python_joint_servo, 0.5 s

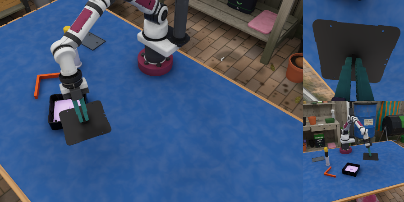R joints -9 40 72 -4 70 -83, 509 133 185, 12 24 -96, -91 42 0, 7. Camera 776 697 961, -47 -44 -77, -68 73 0
arm.servo_j([-0.152, 0.704, 1.264, -0.074, 1.217, -1.441])
arm.gripper.move(0.007)

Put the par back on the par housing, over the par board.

arm.servo_j([0.096, 0.639, 1.383, -0.055, 1.196, -1.581])
arm.gripper.move(0.000)
